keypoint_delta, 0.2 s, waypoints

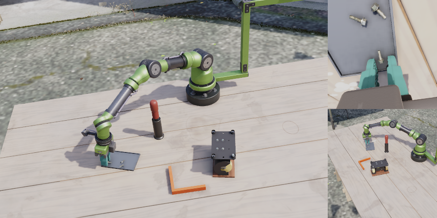R -378 1193 1121, -15 99 3, -24 0 -97, 18. Camera 1210, -7 64 77, 99 11 0

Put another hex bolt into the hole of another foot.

R499501501498500482506500517
